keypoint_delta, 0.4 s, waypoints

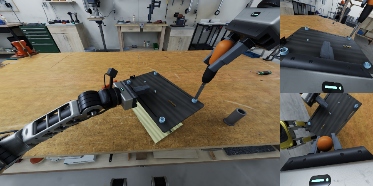R 202 113 251, -48 87 8, 16 0 99, 34. L 27 245 298, 85 15 51, 52 0 -86, 0. Base. Head -2 42. Camera 444, 0 67 74, 100 0 0

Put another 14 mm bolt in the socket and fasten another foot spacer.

R500504498502500510499501491 L500500500502500496498500504 E500500
